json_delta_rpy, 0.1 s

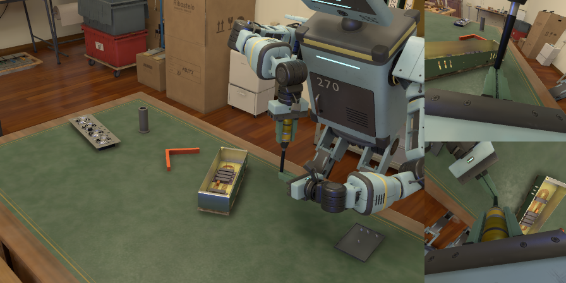R 499 53 248, 1 3 -100, 89 -46 0, 32. L 499 61 114, -17 -97 -18, -99 17 0, 2. Base. Camera 1550 775 918, -62 -62 -48, -71 70 2

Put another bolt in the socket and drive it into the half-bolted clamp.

{"right": {"position": {"x": 0.3, "y": 0.1, "z": 1.6}, "grip": 0.00}, "left": {"grip": 0.00}}
